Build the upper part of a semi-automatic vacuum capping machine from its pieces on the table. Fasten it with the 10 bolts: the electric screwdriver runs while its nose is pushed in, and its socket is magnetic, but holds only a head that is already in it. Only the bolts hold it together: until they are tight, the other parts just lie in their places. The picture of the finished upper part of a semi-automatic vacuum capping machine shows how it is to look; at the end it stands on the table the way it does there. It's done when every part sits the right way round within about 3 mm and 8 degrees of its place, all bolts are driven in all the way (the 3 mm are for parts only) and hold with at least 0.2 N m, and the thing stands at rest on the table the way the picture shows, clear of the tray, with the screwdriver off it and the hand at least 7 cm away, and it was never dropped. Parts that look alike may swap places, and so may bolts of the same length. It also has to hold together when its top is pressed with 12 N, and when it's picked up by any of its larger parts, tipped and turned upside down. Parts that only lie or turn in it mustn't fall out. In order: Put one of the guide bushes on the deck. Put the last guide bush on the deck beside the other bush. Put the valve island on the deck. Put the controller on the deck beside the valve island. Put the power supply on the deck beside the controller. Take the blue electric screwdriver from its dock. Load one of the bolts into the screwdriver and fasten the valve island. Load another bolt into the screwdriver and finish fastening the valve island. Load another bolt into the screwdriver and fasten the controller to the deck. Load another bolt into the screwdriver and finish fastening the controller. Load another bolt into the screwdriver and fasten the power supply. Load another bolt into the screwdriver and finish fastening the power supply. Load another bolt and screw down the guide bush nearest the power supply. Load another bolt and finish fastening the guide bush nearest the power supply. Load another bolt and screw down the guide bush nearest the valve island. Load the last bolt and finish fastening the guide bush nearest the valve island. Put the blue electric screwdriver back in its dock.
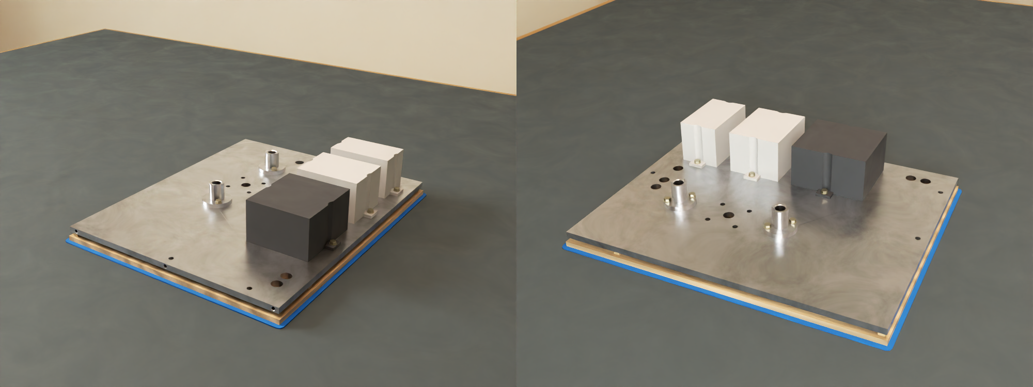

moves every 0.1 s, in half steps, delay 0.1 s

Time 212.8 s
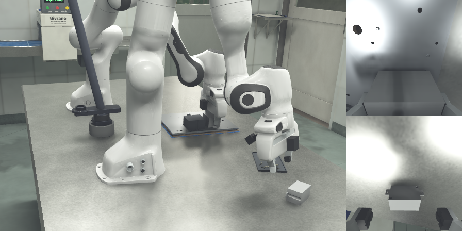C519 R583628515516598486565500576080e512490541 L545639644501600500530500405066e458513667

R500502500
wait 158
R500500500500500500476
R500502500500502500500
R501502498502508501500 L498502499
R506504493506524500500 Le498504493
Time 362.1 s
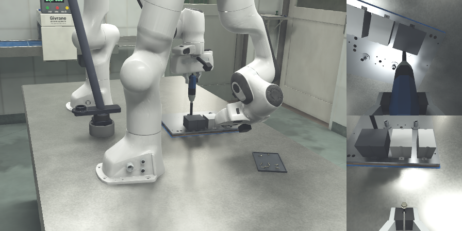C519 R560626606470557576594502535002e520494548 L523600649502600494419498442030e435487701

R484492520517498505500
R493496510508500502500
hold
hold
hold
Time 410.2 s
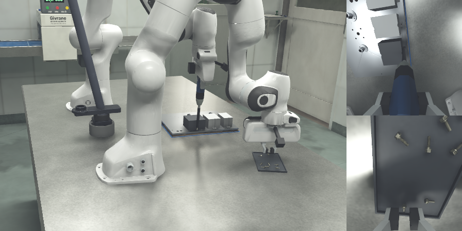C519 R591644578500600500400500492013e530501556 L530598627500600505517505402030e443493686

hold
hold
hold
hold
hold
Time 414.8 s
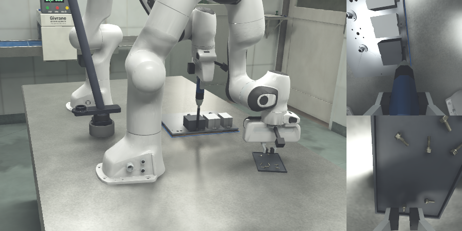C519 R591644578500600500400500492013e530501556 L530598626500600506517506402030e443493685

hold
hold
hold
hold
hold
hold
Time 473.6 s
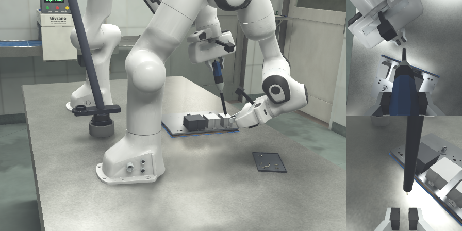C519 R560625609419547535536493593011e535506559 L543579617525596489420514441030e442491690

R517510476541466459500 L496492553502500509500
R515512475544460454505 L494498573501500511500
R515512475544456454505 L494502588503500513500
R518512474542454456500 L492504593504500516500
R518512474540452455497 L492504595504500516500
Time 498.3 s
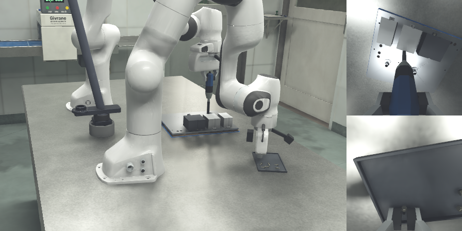C519 R583647576500600500478500402007e531501551 L541599655502600493419498442030e444490697

R504502501500500500505 L500504500
L500506500
L498508499
L498510499
L498510499
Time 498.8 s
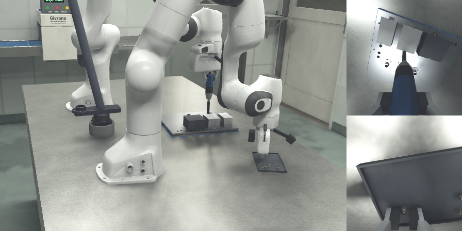C519 R584647576500600500478500402012e531501551 L541599655502600493419498442030e444491696

L500512500
hold
hold
L498508499
hold
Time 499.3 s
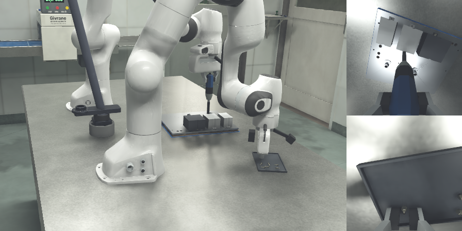C519 R584647576500600500478500402012e531501551 L541600655502600493419497442030e444491696

hold
hold
hold
hold
L498510499
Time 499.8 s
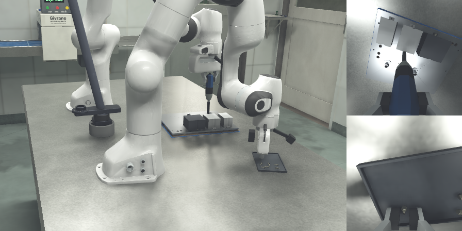C519 R584647576500600500478500402012e531501551 L541600655502600493419498442030e444491696

hold
hold
hold
hold
hold
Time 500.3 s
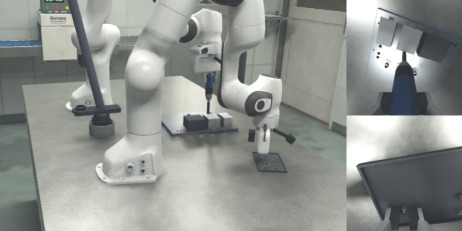C519 R584647576500600500478500402012e531501551 L541600655502600493419498442030e444491696

hold
hold
hold
hold
hold
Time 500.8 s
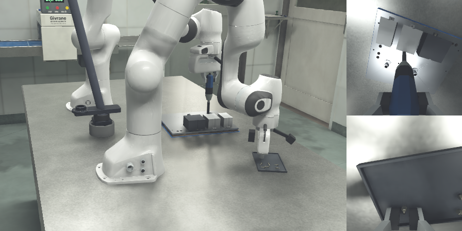C519 R584647576500600500478500402012e531501551 L541600655502600493419498442030e444491696

L500510500
hold
hold
hold
hold
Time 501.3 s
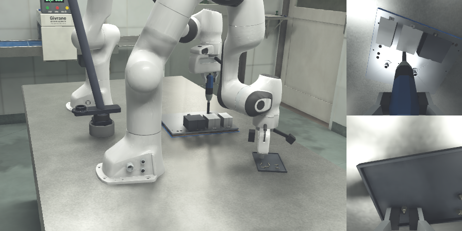C519 R584647576500600500478500402012e531501551 L541600655502600493419498442030e445491696

hold
hold
hold
hold
hold
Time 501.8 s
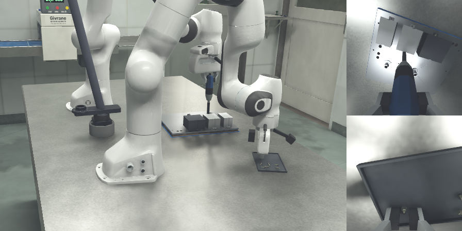C519 R584647576500600500478500402012e531501551 L541601655502600493419498442030e445491696

hold
hold
hold
hold
hold
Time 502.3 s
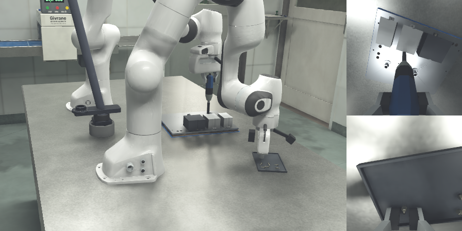C519 R584647576500600500478500402012e531501551 L541601655502600493419498442030e445491696

hold
L498508499
hold
hold
L500508500
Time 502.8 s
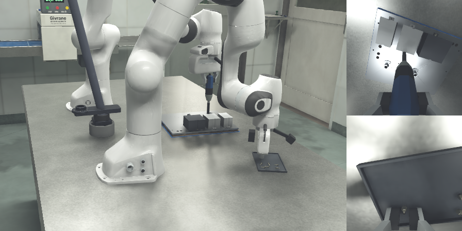C519 R584647576500600500478500402012e531501551 L541601655502600493419498442030e445491696

hold
hold
L498506501
hold
hold
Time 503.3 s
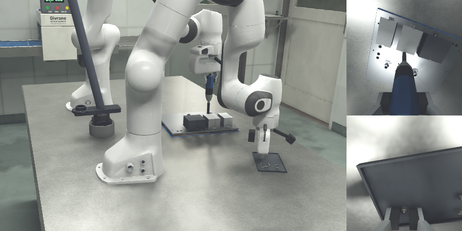C519 R584647576500600500478500402012e531501551 L541601655502600493419498442030e445491696

hold
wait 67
R498500499
R494500500
R491500502
R493500502
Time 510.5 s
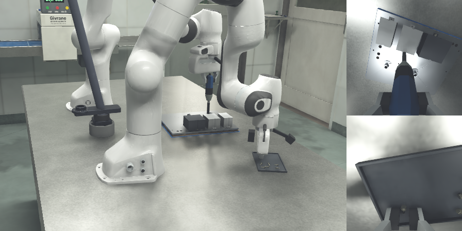C519 R583647576500600500478500402012e531501551 L541601655502600493419498442030e445491696

hold
hold
hold
hold
hold
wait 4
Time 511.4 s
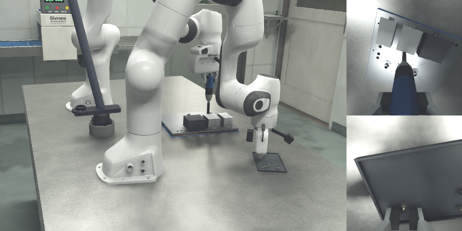C519 R582647576500600500478500402012e531501551 L541601655502600493419498442030e445491696

hold
hold
hold
hold
hold
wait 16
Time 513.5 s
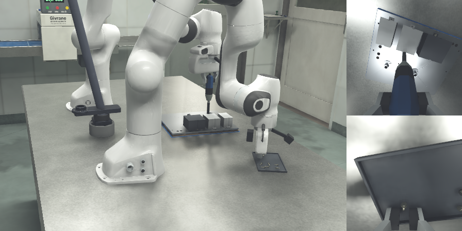C519 R582647576500600500478500402012e531501551 L541601655502600493419498442030e445491696

hold
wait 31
R500500500500500500497
R500500500500500500506
hold
R500500500500500500497
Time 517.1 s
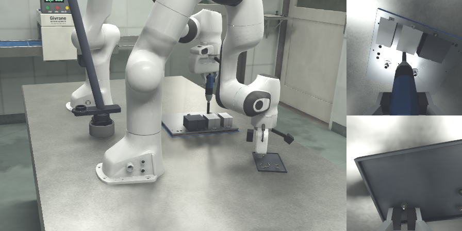C519 R582647576500600500478500402007e531501551 L541601655502600493419498442030e445491696

hold
hold
hold
hold
hold
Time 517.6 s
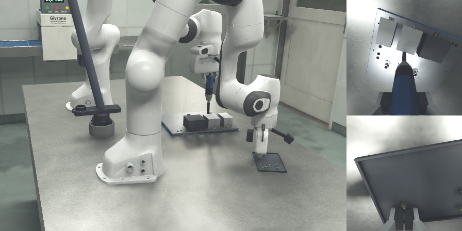C519 R582647576500600500478500402002e531501551 L541601655502600493419498442030e445491696

hold
hold
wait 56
R500498500
R500490500
R499478502500502500500
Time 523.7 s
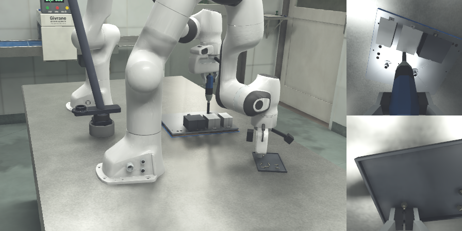C519 R582646576500600500478500402002e530500551 L541601655502600493419498442030e445491696

R496470505501512504500
R492468508504524509500
R487472515504542514500
R483480522503558518500
R482486526502566523500
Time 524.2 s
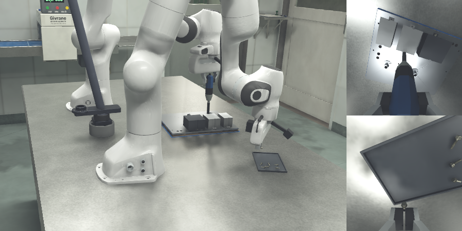C519 R580639579493600503455500411002e524496549 L541601655502600493419498442030e445491696

R481488524501568527500
R480488526496568528500
R480488528494568527500
R480488528492568529500
R480488526489566530500 L500506500
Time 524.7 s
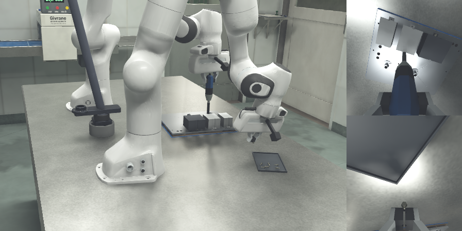C519 R575636586473596512412481457002e522495551 L541601655502600493419498442030e445491696

R480488528487564532500 L499498502
R480488528484564533500 L499488502
R480488528480562534500 L499476504
R480488528478562535500 L498462506
R480488526475560537500 L500452506
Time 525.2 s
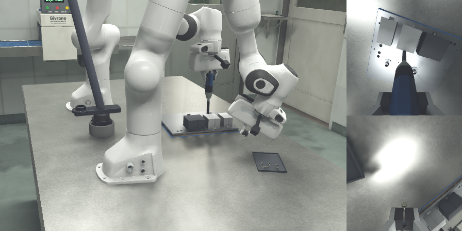C519 R569633593455587519415451519002e523496553 L541597655502600493418498442030e443490697

R482488526475558539500 L500448506
R482488526473556538500 L498444499501500498500
R480488526470554539500 L499440489
R480488526468552541500 L500446465498500493500
R480490526465550542500 L500458440497500489500
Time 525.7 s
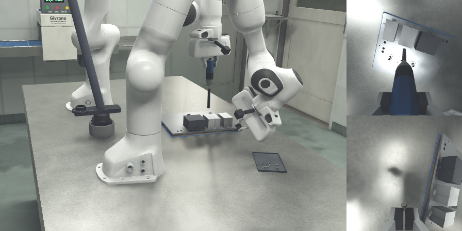C519 R564630600438574527461441571002e526498555 L541583654504600493419499442030e438487701

R480488526461548541500 L500468419497500487500
R481488524461546543500 L501474409496500484500
R480486526460542545500 L502478405496500484500
R482488526458540544500 L502478405495500482500
R483490524459534541500 L501484415496500484500
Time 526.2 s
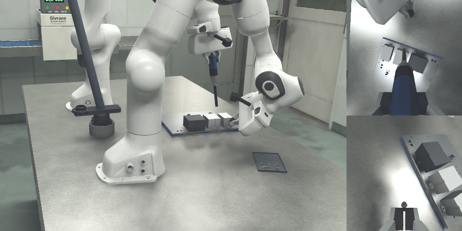C519 R559626607425557533517469594002e530501557 L541575632517598490419508441030e437488698

R486490521465528536500 L502490426496500486500
R490492514476520526500 L504500449496500491500
R493496509487510515500 L504508472497500495500
R497498503496502507500 L505508489
L503506497
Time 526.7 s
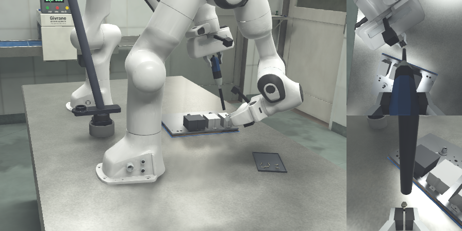C519 R556624611419546535540500592002e533504560 L542575617526596488421514441030e440490692

hold
L500500500
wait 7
R500500500500502500497
hold
hold
